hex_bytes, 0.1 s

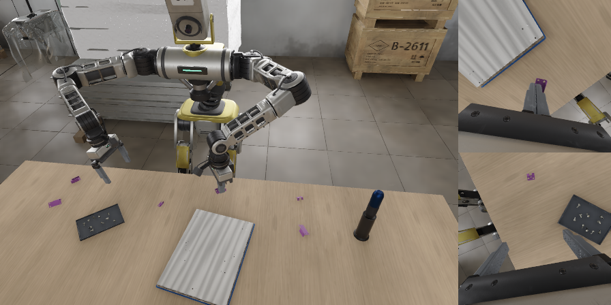R -432 719 795, 24 97 -8, -33 0 -94, 110. L -50 759 725, 1 100 0, -38 0 92, 0. Base. Camera 1590, -2 63 77, 100 3 0

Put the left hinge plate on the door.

8008008008008008000008EC7D680F7F97F65B7FFF800800800
